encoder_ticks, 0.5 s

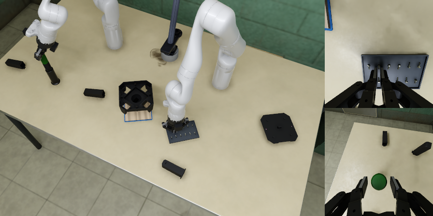R joints -17 16 -24 113 45 58 68, 439 -467 990, 9 -49 -86, -98 -18 0, 52. L joints 12 37 -4 117 6 26 122, 438 229 792, 0 0 -100, -62 79 0, 6. Camera 1017 433 1987, -47 -22 -85, -43 90 1
1854,2235,1775,3336,2554,2712,2818,52,2181,2470,2000,3376,2111,2349,3435,6

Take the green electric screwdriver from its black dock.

1851,2246,1782,3347,2569,2693,2807,12,2182,2476,2001,3378,2112,2342,3434,8
